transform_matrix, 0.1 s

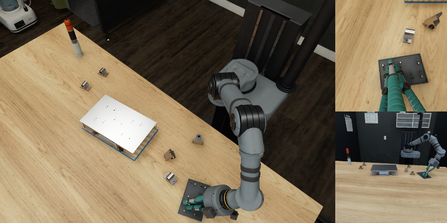R 595 161 22, 26 -52 -81, -59 -75 30, 12. Base. Camera 864 293 1080, -42 -38 -83, -67 74 0
matrix: 0.765 -0.588 0.264 0.595 -0.398 -0.753 -0.525 0.161 0.507 0.296 -0.809 0.022; gripper: 0.012
base: 0.000 0.000 0.000

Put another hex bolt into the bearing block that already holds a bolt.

matrix: 0.768 -0.584 0.263 0.595 -0.393 -0.754 -0.526 0.161 0.505 0.301 -0.809 0.024; gripper: 0.010
